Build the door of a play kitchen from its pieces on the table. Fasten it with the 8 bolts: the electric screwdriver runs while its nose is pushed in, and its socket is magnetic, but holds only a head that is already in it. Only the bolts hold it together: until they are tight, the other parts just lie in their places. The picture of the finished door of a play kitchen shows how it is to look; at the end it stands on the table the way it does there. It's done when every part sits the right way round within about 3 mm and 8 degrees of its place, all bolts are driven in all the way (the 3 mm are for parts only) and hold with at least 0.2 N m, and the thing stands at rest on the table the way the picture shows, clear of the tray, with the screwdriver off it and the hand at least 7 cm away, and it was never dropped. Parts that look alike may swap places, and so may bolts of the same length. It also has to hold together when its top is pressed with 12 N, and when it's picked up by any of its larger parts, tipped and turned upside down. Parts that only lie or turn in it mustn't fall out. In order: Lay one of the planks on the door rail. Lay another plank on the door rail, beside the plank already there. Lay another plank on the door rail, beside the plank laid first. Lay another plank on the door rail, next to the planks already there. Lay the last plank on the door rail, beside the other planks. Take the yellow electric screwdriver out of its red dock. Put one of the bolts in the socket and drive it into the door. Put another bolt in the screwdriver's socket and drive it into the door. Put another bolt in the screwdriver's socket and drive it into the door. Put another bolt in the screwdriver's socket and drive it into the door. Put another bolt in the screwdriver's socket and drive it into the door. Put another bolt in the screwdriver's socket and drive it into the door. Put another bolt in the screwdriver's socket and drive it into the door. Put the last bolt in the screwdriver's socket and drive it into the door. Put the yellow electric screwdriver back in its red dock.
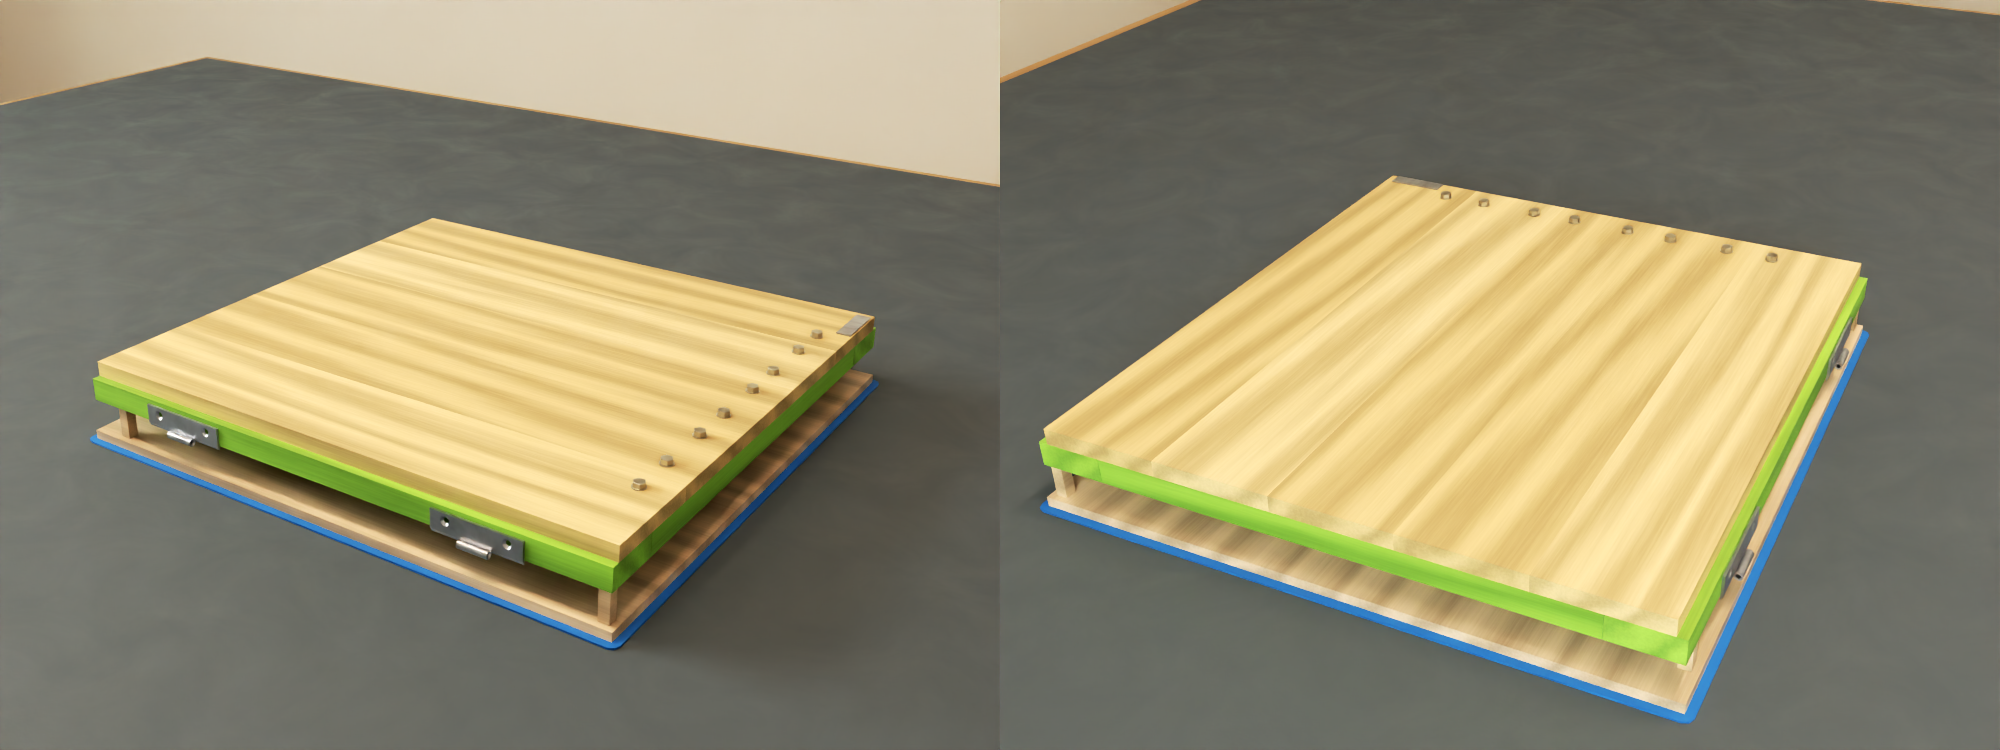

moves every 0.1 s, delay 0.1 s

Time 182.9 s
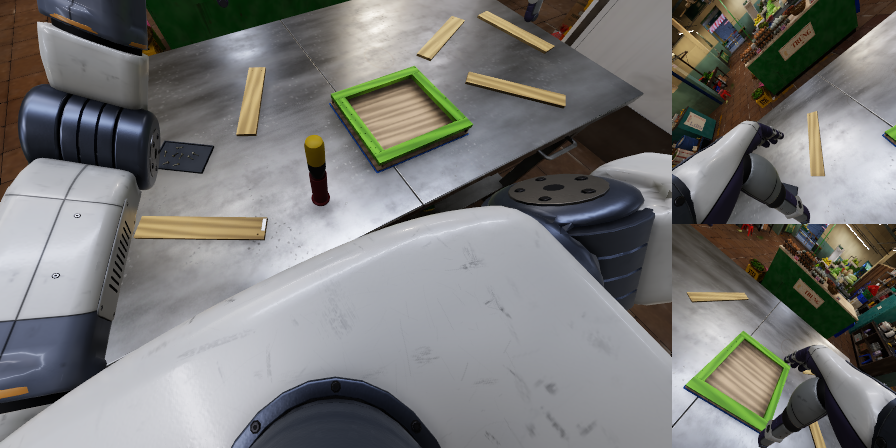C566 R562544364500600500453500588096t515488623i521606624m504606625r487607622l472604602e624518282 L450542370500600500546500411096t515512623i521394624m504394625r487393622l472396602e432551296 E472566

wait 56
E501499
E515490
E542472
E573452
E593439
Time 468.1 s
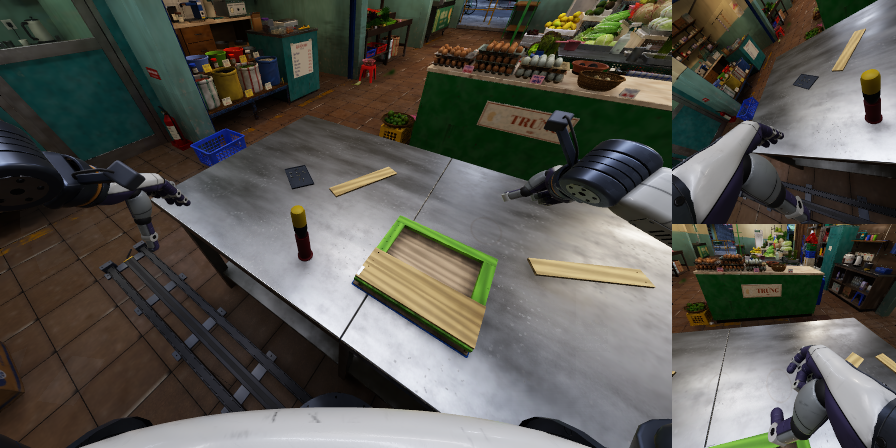C548 R604587353477584549591500542035t515512611i515582612m506543574r490540566l479539560e636560252 L417583324500600500499500400096t515512623i521394624m504394625r487393622l472396602e355553245 E500548

B541560491
B540561491
B540562491
B541564491
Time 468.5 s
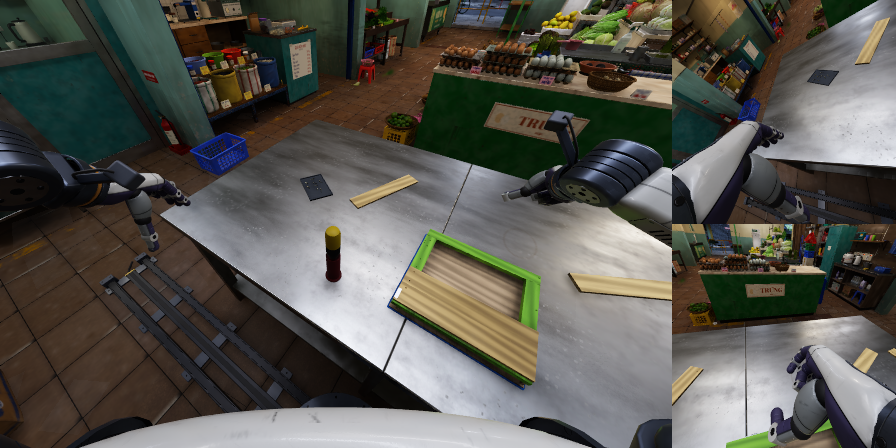C548 R604588353477584548591500542035t515512611i515582612m506543574r490540566l479539560e638560250 L416583324500600500499500400096t515512623i521394624m504394625r487393622l472396602e358553243 E500548

B541565491
B541565491
B541565491
B539565491
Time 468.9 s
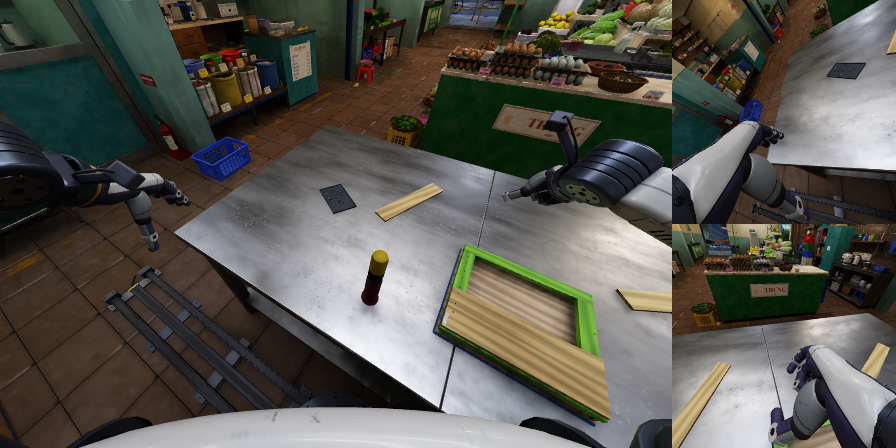C548 R604587353477584549591500542035t515512611i515582612m506543574r490540566l479539560e635560252 L417583324500600500499500400096t515512623i521394624m504394625r487393622l472396602e354553246 E500548

B538565491
B538565490
B537564491
B537564491
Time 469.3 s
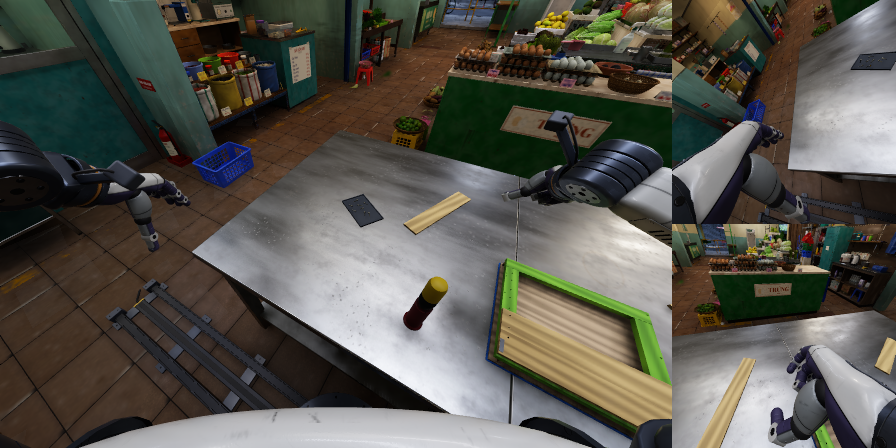C548 R604587353477584549591500542035t515512611i515582612m506543574r490540566l479539560e635560252 L417583324500600500499500400096t515512623i521394624m504394625r487393622l472396602e355553246 E500548

B535563491
B533561492
B532560492
B531559492
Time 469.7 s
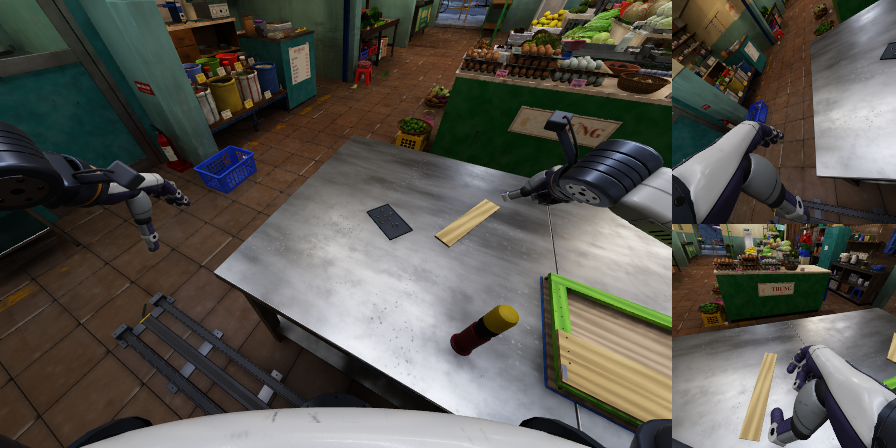C548 R604587353477584549591500542035t515512611i515582612m506543574r490540566l479539560e636560251 L417583324500600500499500400096t515512623i521394624m504394625r487393622l472396602e355553245 E500548

B531557492
B529555493
B526553493
B525550493
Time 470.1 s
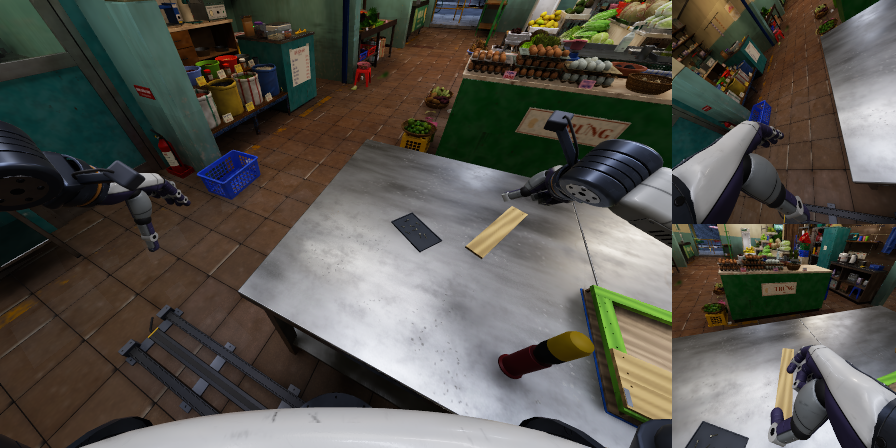C548 R604588353477585548591500542035t515512611i515582612m506543574r490540566l479539560e636560250 L417583324500600500499500400096t515512623i521394624m504394625r487393622l472396602e355553244 E500548

B524548493
B522545494
B521542494
B519539495
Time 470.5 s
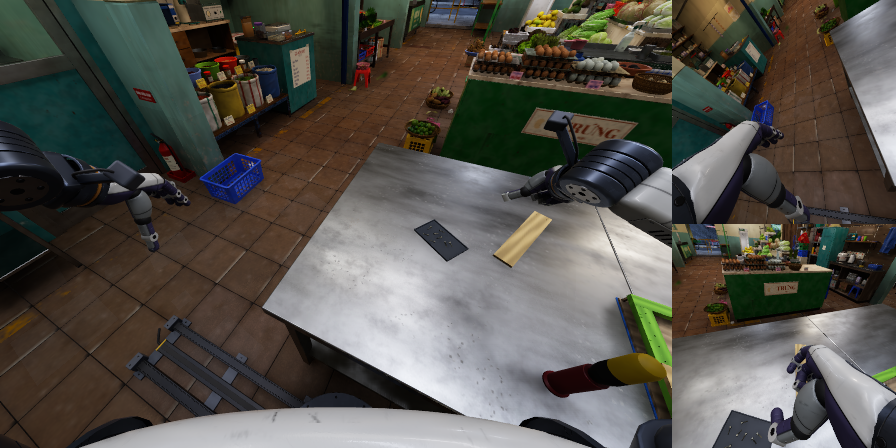C548 R604587353477584548591500542035t515512611i515582612m506543574r490540566l479539560e637560251 L417583324500600500499500400096t515512623i521394624m504394625r487393622l472396602e356553244 E500548

B517536495
B515532496
B513528496
B511525497
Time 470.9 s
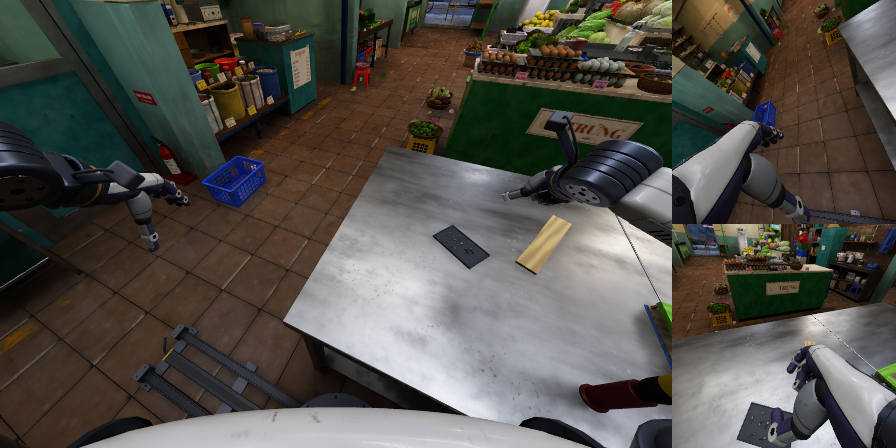C548 R604587353477584548591500542035t515512611i515582612m506543574r490540566l479539560e639560250 L417583324500600500499500400096t515512623i521394624m504394625r487393622l472396602e358553243 E500548

B510522497
B509518498
B507514498
B504511498
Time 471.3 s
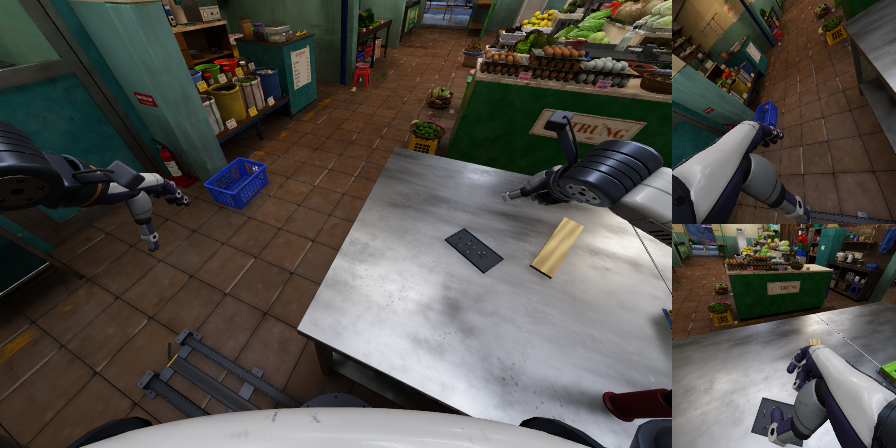C548 R604587353477584548591500542035t515512611i515582612m506543574r490540566l479539560e638560250 L417583324500600500499500400096t515512623i521394624m504394625r487393622l472396602e358553243 E500548

B503507499
hold
hold
hold
